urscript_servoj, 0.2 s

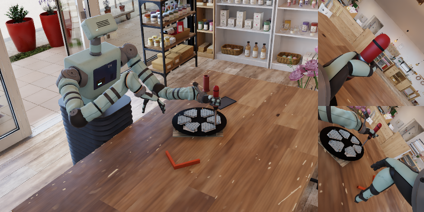R joints 71 49 -36 110 94 -101 60, 542 -100 216, 1 0 -100, 82 57 1, 81, tips 13 -11 103, 18 87 105, 3 89 105. L joints 51 11 2 72 25 -24 95, 767 140 197, 65 -76 4, -76 -64 10, 0, tips 30 -53 86, 17 -31 58, 5 -31 57. Torso joints 184. Base. Camera 1442 -1170 1007, -55 68 -48, 80 60 -7
servoj([1.2452, 0.8631, -0.6252, 1.9236, 1.6447, -1.7626, 1.0557]) # right
rq_move(0) # right
set_thumb([0.013, -0.011, 0.103]) # right
set_index([0.018, 0.087, 0.105]) # right
set_middle([0.003, 0.089, 0.105]) # right
servoj([0.8924, 0.1837, 0.0298, 1.2492, 0.4292, -0.4206, 1.6653]) # left
rq_move(255) # left
set_thumb([0.030, -0.053, 0.086]) # left
set_index([0.017, -0.031, 0.058]) # left
set_middle([0.005, -0.031, 0.057]) # left
set_torso([0.184])
set_base([0.000, 0.000, 0.0000])

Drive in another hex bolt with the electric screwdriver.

servoj([1.2448, 0.8636, -0.6250, 1.9246, 1.6447, -1.7625, 1.0561]) # right
set_index([0.018, 0.089, 0.104]) # right
servoj([0.8884, 0.1837, 0.0282, 1.2495, 0.4277, -0.4287, 1.6635]) # left
set_thumb([0.028, -0.055, 0.085]) # left
set_index([0.018, -0.039, 0.048]) # left
set_middle([0.005, -0.039, 0.049]) # left
set_base([0.000, 0.000, -0.0001])
